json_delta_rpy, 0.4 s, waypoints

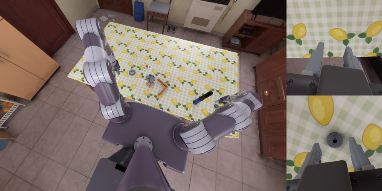R 460 -540 40, 1 -1 -100, -78 -62 0, 58. L 389 419 163, 1 0 -100, -22 -98 0, 43. Base. Camera -4 19 874, 35 13 -93, 35 -94 0

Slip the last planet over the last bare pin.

{"right": {"position": {"x": -1.5, "y": -0.6, "z": -15.9}, "grip": 0.58}, "left": {"position": {"x": 0.0, "y": 0.1, "z": 0.0}}, "base": {"forward": 0.0, "left": -0.2, "turn_left": 0.0}}
